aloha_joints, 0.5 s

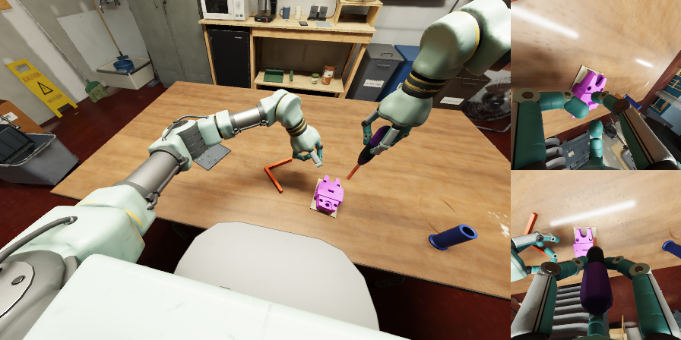R joints 114 42 -103 98 -108 109 -27, 505 -227 242, 1 2 -100, -70 -72 -2, 22, tips 0 -20 147, 15 11 146, -15 10 146. L joints 74 13 -72 82 -114 80 0, 539 -112 113, 0 -60 -80, 76 -52 39, 9, tips 0 0 146, 17 -9 108, -16 -9 108. Torso joints 290. Base. Camera 102 15 559, 61 14 -78, 22 -98 0
[1.285, 0.220, -1.262, 1.424, -1.997, 1.390, -0.004, 0.06, 0.000, 0.000, 0.146, 0.017, -0.009, 0.108, -0.016, -0.009, 0.108, 1.990, 0.728, -1.795, 1.707, -1.877, 1.905, -0.465, 0.15, 0.000, -0.020, 0.147, 0.015, 0.011, 0.146, -0.015, 0.010, 0.146, 0.290, 0.000, 0.000, 0.000]

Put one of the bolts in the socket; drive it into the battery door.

[1.285, 0.220, -1.262, 1.424, -1.997, 1.390, -0.003, 0.07, 0.000, 0.000, 0.146, 0.017, -0.010, 0.108, -0.016, -0.009, 0.108, 1.959, 0.771, -1.810, 1.723, -1.898, 1.871, -0.478, 0.05, 0.000, -0.013, 0.144, 0.007, 0.007, 0.142, -0.009, 0.006, 0.142, 0.290, 0.000, 0.000, 0.000]
